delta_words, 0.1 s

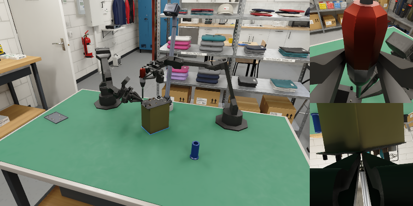R -84 551 1126, 94 29 -18, 21 -6 98, 2. L -70 405 1124, -70 32 -64, -68 -2 74, 33. Camera 1507, 0 45 89, 100 0 0

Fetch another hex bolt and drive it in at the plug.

R right 0 tipaway 0 close 2 L left 1 near 2 close 10
